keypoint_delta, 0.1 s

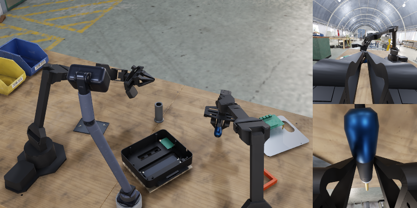R 260 1195 1313, -1 96 27, -97 -8 23, 29. L -36 1020 1431, 90 -12 -42, -43 0 -91, 6. Camera 1282, -1 63 78, 100 2 0

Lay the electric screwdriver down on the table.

R505523510510495507518501502 L500500500
